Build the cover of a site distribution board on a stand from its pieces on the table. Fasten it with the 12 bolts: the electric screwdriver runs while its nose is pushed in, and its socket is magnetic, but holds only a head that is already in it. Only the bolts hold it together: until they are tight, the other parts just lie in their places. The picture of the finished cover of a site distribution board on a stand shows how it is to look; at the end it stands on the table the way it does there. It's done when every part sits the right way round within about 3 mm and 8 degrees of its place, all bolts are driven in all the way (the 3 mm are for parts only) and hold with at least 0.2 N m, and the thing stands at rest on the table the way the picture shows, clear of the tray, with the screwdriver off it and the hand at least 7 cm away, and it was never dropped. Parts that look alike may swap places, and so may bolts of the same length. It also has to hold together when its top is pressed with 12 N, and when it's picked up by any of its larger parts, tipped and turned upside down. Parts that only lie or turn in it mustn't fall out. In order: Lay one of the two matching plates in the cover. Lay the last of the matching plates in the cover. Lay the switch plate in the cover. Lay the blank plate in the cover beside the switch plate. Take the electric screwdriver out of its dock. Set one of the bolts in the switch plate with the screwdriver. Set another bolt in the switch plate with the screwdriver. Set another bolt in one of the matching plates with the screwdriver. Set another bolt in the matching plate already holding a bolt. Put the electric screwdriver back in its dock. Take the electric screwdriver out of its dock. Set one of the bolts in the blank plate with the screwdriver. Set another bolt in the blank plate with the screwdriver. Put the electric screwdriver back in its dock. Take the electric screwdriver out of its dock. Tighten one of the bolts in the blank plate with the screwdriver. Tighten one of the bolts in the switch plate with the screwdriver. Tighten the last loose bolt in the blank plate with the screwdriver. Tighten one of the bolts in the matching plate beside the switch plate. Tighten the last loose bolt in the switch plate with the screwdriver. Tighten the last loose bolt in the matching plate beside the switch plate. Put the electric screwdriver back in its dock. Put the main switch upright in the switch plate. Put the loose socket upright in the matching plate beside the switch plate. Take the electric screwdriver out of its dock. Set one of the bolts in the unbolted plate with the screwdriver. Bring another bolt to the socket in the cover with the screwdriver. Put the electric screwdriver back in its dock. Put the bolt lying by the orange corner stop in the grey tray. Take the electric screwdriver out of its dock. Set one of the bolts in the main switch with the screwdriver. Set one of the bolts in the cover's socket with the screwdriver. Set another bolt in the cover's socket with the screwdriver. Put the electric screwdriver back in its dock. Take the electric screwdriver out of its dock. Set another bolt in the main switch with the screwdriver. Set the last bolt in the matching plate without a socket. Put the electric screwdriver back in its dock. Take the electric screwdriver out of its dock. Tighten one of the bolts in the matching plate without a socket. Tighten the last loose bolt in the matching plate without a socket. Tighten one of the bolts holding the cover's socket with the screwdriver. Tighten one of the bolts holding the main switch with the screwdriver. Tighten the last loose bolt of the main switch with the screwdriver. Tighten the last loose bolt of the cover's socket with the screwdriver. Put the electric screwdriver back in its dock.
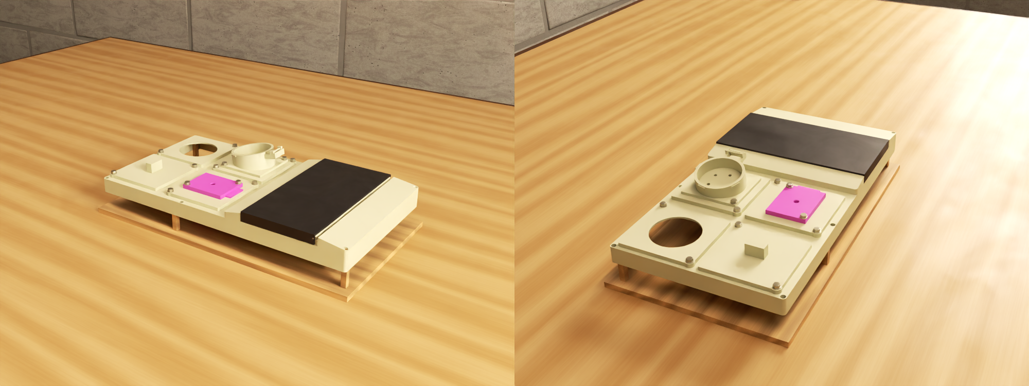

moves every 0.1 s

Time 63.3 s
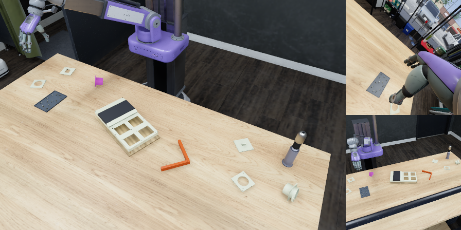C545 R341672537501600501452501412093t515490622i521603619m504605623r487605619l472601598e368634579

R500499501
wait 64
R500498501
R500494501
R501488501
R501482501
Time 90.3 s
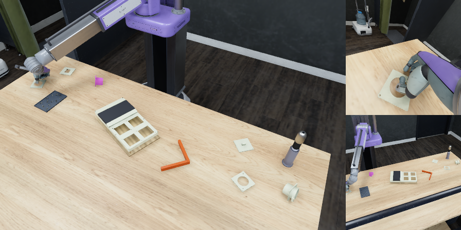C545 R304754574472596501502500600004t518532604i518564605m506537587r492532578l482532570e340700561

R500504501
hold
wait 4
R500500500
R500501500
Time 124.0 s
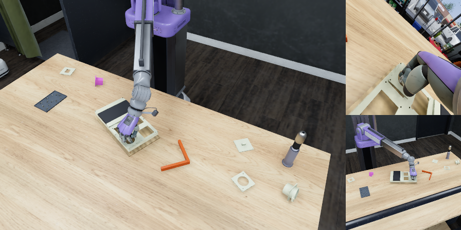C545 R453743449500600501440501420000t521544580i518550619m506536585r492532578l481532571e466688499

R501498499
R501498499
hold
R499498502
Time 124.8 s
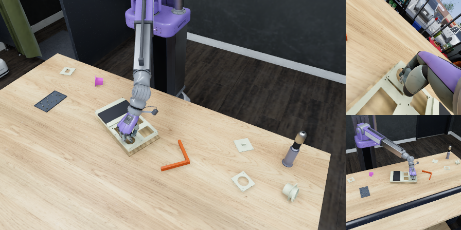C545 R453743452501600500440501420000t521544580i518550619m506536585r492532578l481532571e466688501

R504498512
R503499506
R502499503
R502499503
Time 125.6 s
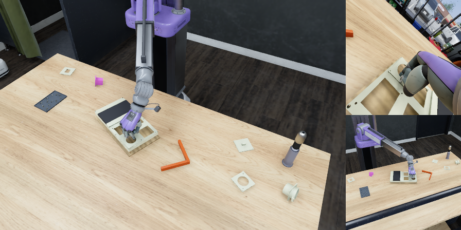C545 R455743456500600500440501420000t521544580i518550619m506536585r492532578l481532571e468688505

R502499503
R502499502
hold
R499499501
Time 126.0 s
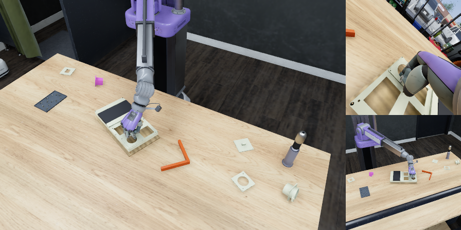C545 R456743456500600501440501420000t521545580i518550619m506536586r492532578l481532571e469688505

R496499498
R493498496
R492496495
R493493496
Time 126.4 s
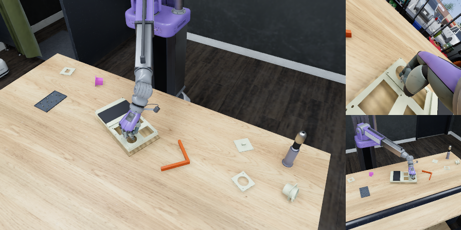C545 R454743454501600501440501420000t521545580i518550619m506536586r492532578l481532571e467688504

R496489498
R498485500
R499483501
R500484501
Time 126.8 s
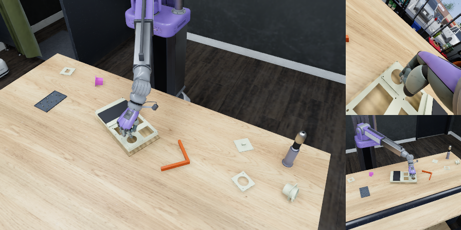C545 R453738454501600501440501420000t521545580i518550619m506536586r492532578l481532571e466683503

R500490501
hold
hold
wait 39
R500498501
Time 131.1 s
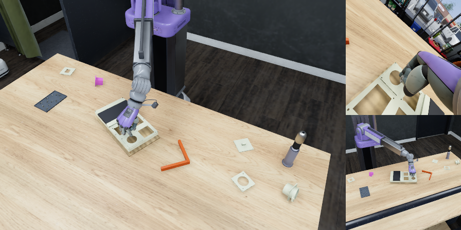C545 R453736453501600501440501420000t521545580i518550619m506536586r492532578l481532571e466681503

R500494501
R500490502
R500485502
R500482502
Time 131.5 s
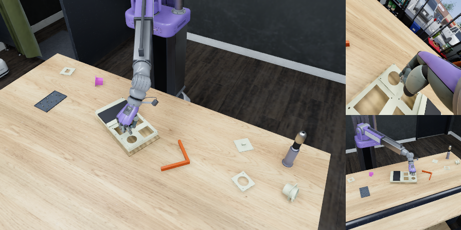C545 R453731454501600501440501420000t521545580i518550619m506536586r492532578l481532571e466678503

R499481501
R499482501
R500486501
R500490501
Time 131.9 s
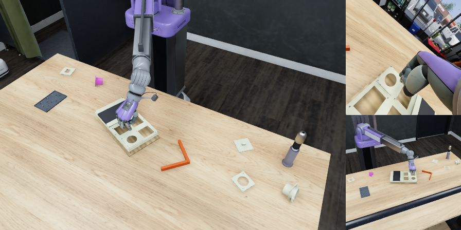C545 R453725454501600501440501420000t521545580i518550619m506536586r492532578l481532571e466673504

hold
hold
hold
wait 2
B500504500
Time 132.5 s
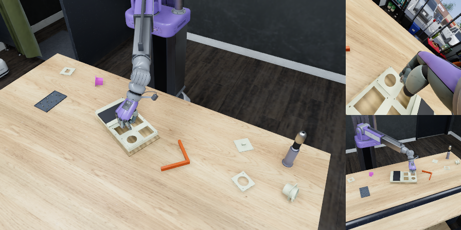C545 R453725454501600501440501420000t521545580i518550619m506536586r492532578l481532571e466672503

B500511500
R501499501 B500521500
B500531500
B501540500
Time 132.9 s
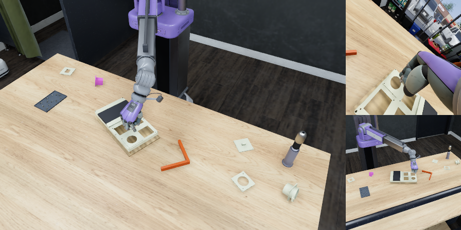C545 R460725450501600500440501420000t521545580i518550619m506536586r492532578l481532571e473672499

B501547500
B501554500
B500560500
B500564501
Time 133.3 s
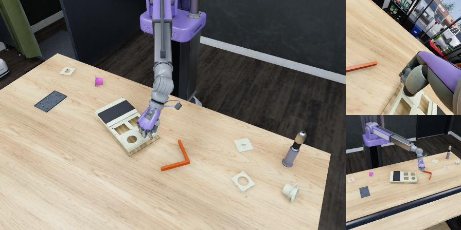C545 R480725438501600501440501420000t521545580i518550619m506536586r492532578l481532571e493672488

B501567501
B501569500
B501569500
B501568500
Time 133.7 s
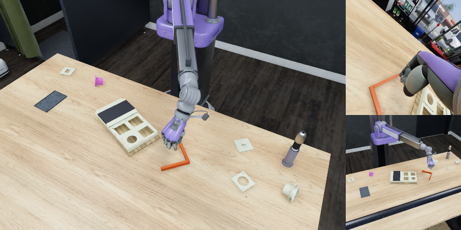C545 R506725424501600501440501420000t521545580i518550619m506536586r492532578l481532571e519672474

B501565500
B500561500
B500555500
B501550500
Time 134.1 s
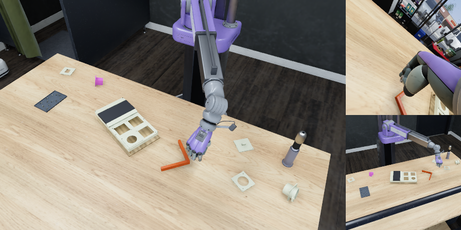C545 R530725411501600501440501420000t521545580i518550619m506536586r492532578l481532571e542672461

B501541501
B500533500
B500524500
B500514500
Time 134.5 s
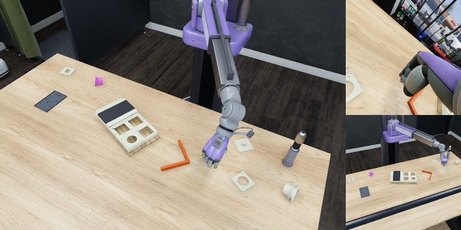C545 R543725403500600501440501420000t521545580i518550619m506536586r492532578l481532571e555672453

hold
hold
hold
hold
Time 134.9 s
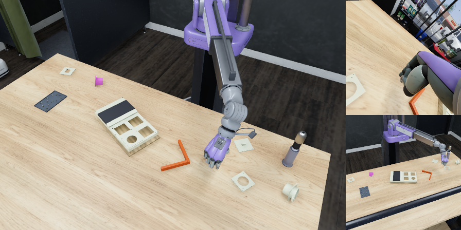C545 R543725403501600501440501420000t521545580i518550619m506536586r492532578l481532571e556672453

hold
hold
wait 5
Rt500500504i499505501
Rt499493522i498521504
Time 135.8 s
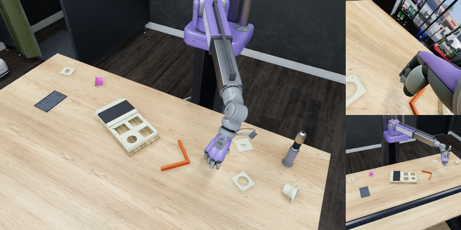C545 R544725403501600501440501420000t521545581i517551620m506536586r492532578l481532571e556672453

Rt496471538i498536503
Rt495455535i499543498l501500500
Rt496456519i500533495
Rt498474505i500518496
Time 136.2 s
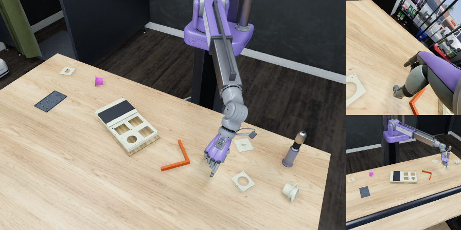C545 R544725403501600501440501420047t516504622i515597621m507536586r492532578l481532571e556672453

Rt499486500
hold
Rt500498499i500499500
R502500502499501499500t500503500i500497501
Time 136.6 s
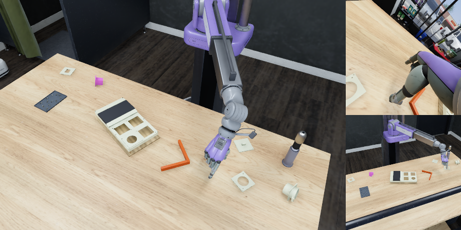C545 R544725403501600501440501420063t515491622i515603619m507536586r492532578l482532571e556672453

R504502502498502499500t500509501i500492502m500499498r500499497l501500498
R509506503497505498500t500519502i500483504m500498496r500499496l501499496
R513509505496508496500t501525501i501478503m500498496r500499496l502499496
R519512506494510494500t501531496i501471501m500498496r500499496l502499496
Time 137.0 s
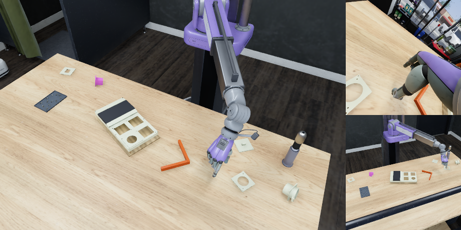C545 R547728403504600496435500424036t515510624i516586623m507534583r492531575l482531567e559675454

R524516506493512493500t502526494i502474499m500498496r500499496l502500496
R527518505493514493500t501516494m500499496r500499496l501500496
R526517505492514493500i501491499m500499496r500499496l501499496
R523516506493512494500t500499500i500498500m500499496r500499496l500499496
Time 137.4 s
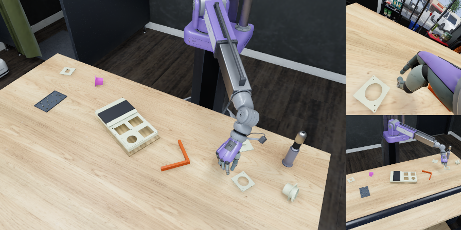C545 R558735405512598484421499439000t517535617i518560622m507533578r492530571l483531562e569682458

R519513506494510495500t500499500i500498499m500499496r500499496l500500496
R513509505496507496500t502506490i501494494m500499496r500499496
R507505504498505497500t502514474i503487477m500500496r500500496l501501498
R503502502i504491472r500500496
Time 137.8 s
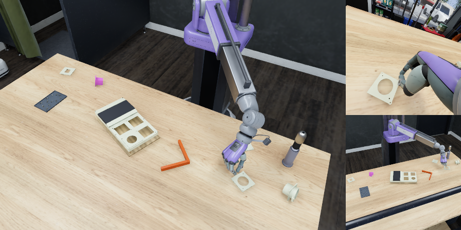C545 R565740406515596476414501448000t518542607i520552614m507531573r492528566l483531557e575687461

Rt501505488i501497480m500501498
Rt500495505i498503498m500503511r499502509l499501510
Rt498496506i499502502
Rt499494505i499505503
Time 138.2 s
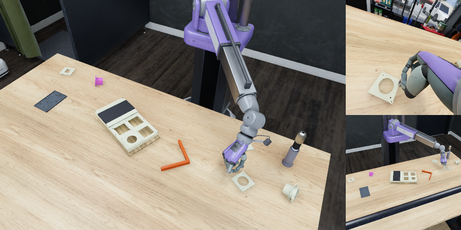C545 R565740406515596476414501449000t518540602i520556603m507534580r492530573l483531564e575688460

Rt500492502i498508502m499503507r500501503l500500504
Rt500493502r500501503l500501502
Rm500501503l500501502
Rr500500502l500501502
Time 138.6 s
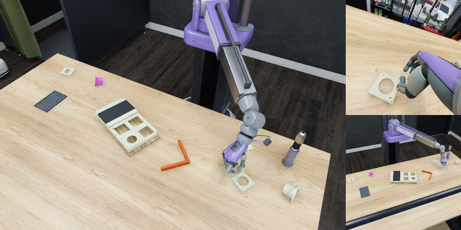C545 R565740406515596476414501449003t517532604i518563605m506536587r491531578l482533569e575688460

Rl500500503
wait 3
R500499501
R501502499
R502506495
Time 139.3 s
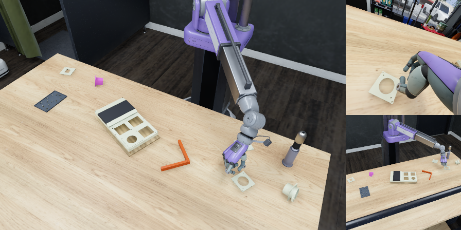C545 R565741406515596476414501449003t517532604i518563605m506536587r491531579l482532570e576688460

R503512491
R504517489
R505519489
R505518491
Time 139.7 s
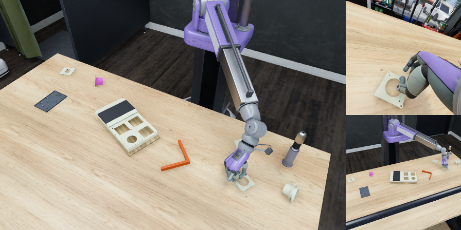C545 R567749401515596477414501449003t517532604i518563605m506536587r491531579l482532570e577694455

R503514494
R501510498
R500506500
R500503501
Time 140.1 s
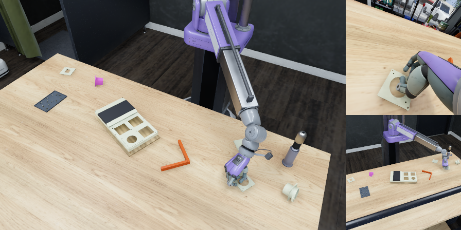C545 R568753400515596476414501449003t517532604i518563605m506536587r491531579l482532570e578699453

hold
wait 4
R500499501
R500500501
R500501501
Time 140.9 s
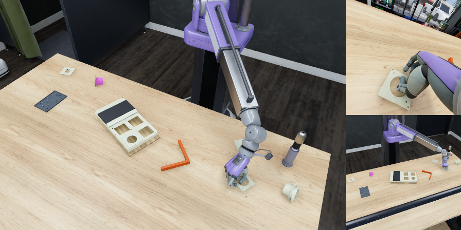C545 R568754400515596476414501449003t517532604i518563605m506536587r491531579l482532570e578700453

R499501500
R499501500
R499502501
hold
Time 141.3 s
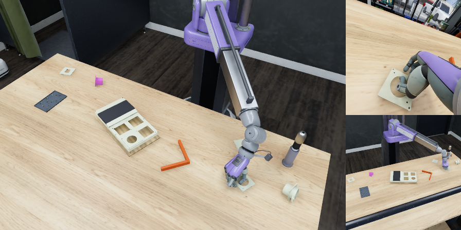C545 R568755399515596476414501449003t517532604i518563605m506536587r491531579l482532570e578701453

R500501501
R499501501
R499502501
hold
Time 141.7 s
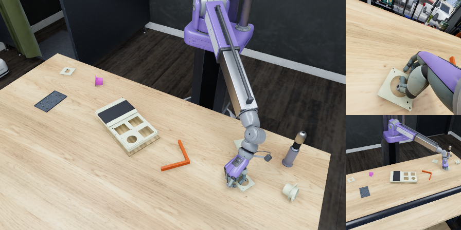C545 R568756400515596476414501449003t517532604i518563605m506536587r491531579l482532570e578702453

R500501501
hold
R500499501
hold
Rt501500500
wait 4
Rt499504500i500497500
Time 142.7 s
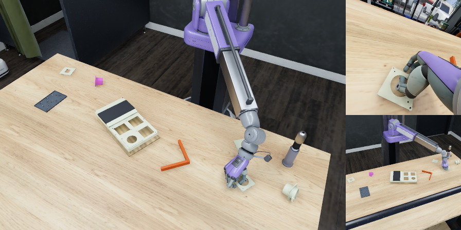C545 R568756400515596476414501449002t518532604i518563604m506536587r491531579l482532570e578702453

Rt500505500i501496500
Ri501495499
Ri501495499
Rt500499499i500499499r500500499
Rt500501498i500497498m500499496r500499496l501499498
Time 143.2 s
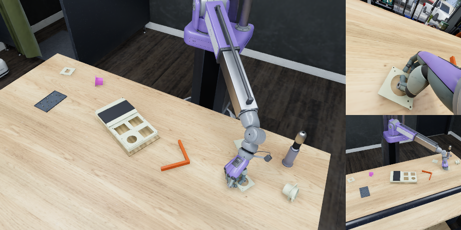C545 R568756400515596476414501449000t518536604i519559604m506536587r491531579l482532570e578702453

R500500501t500502498m500498496l501499496
Rt500504498i500496498m500498496r500499496
Rm500498496r500499496l501499496
R499500501i501496498m500498496r500499496l501499496
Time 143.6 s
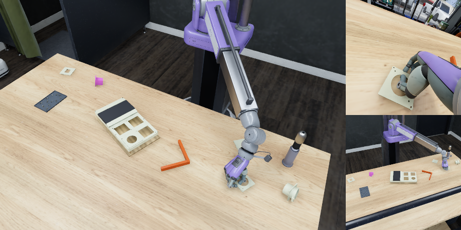C545 R568757400515596476414501449000t518536603i519559604m507534581r492530574l483531565e578702453

Rm500499496r500499496l501500496
Rt500503499m500499496r500499496l501500497
Rm500499496r500499496l501500497
Rm500499496r500499496
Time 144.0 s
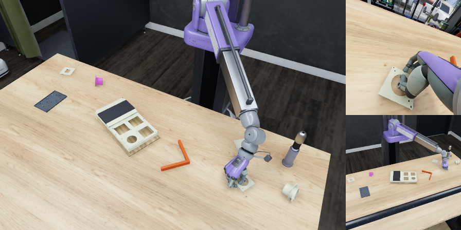C545 R568757400515596476414501449000t518537603i519559604m507532575r492528569l484530560e578702453

Rm500500497r500500496
hold
Rm500501498
Rr500500497
hold
hold
Rr500501498
hold
hold
hold
Rr499500498
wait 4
R500499500l500501501
R500498501
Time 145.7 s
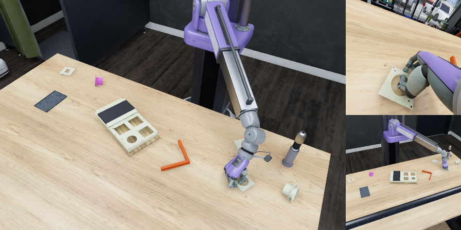C545 R568756400515596476414501449000t518537603i519559604m507533572r492529566l483531559e578702453

R500495501
R499491501
R500489501
R500490501
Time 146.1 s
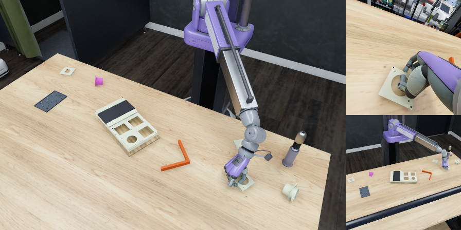C545 R568754400515596476414501449000t518537604i519559604m507533572r492529566l483531559e578700453

R500492500
hold
R499498501
hold
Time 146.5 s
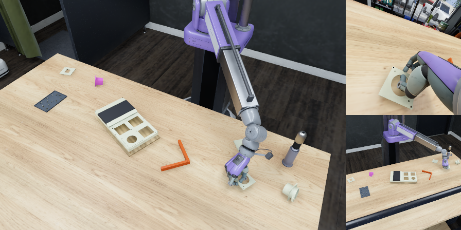C545 R568752400515596476414501449000t518537604i519559604m507533572r492529566l483531559e578698453

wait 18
Rt501503498
hold
Ri500496499
hold
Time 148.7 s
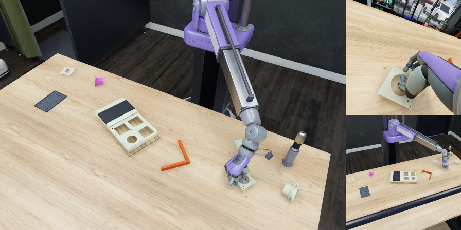C545 R568752400515596476414501449000t518537604i519559604m507533572r492529566l483531559e578698453

hold
Rt500503498i501496498
hold
hold
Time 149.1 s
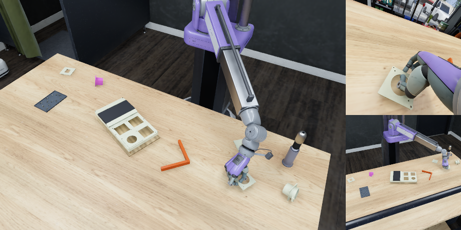C545 R568752400515596476414501449000t518537603i519559605m507533572r492529566l483531559e578698453

hold
hold
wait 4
Ri501496497
hold
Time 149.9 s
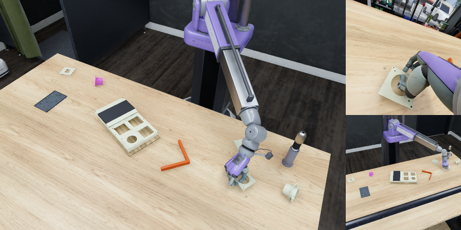C545 R568752400515596476414501449000t518537603i519559604m507533572r492529566l483531559e578698453

hold
Rt500503499i500496498
hold
R499497501
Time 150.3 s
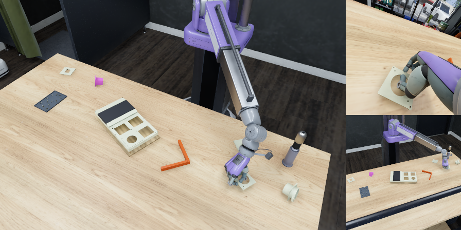C545 R568752400515596476414501449000t518537604i519559604m507533572r492529566l483531559e578698453

R498493502t500503498
R496487503
R494479504
R492471506
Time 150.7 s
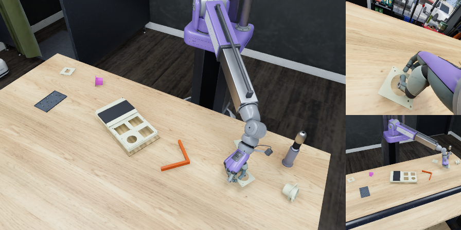C545 R566746401515596476414501449000t518537604i519559604m507533572r492529566l483531559e577694454

R489463508
R484460511499502500500
R478464513499505500500
R472473515500507500500
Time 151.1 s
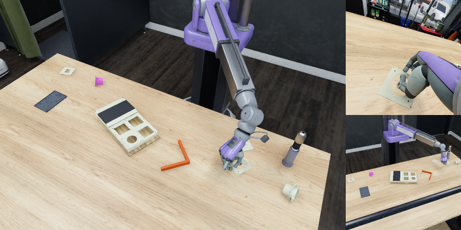C545 R558731405514596475412501453000t518537604i519559604m507533572r492529566l483531559e572681459

R465483518500510500500
R460491523500513500500
R458496525500515500500
R456499526500516500500
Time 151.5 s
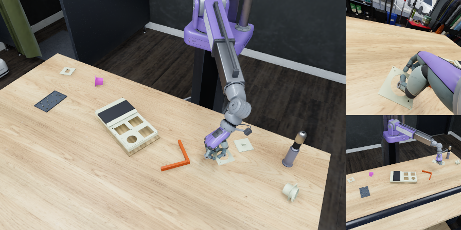C545 R541728414510596473405501470000t518537604i519559604m507533572r492529566l483531559e562677464

R456500526500516500500
R456499527500516500500
R457498527501516500500
R457498526501516500500
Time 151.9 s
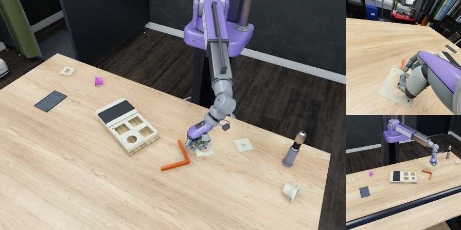C545 R523728425504596471400502493000t518537604i519559604m507533572r492529566l483531559e550677470

R456499525500516500500
R455501525500516500500
R454502525501516500500
R454501525501516500500
